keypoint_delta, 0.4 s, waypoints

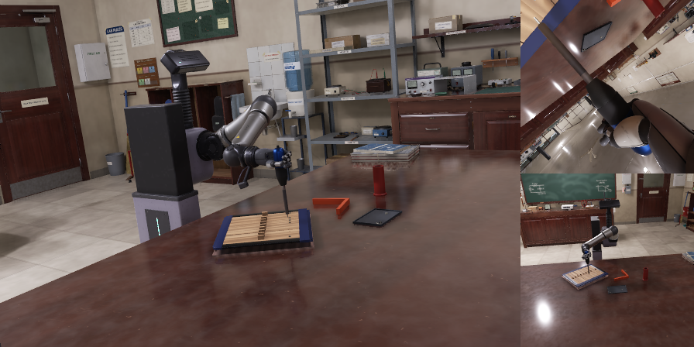R 38 308 1564, 35 5 -94, 94 -1 35, 0, tips 12 50 97, 17 40 99, 4 30 99, -9 38 95. Base. Camera 526, -2 20 98, 99 11 0

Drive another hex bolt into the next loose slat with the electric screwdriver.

R500507499500503500500503500t509512494i499497500m500498500r500499500 B500500500
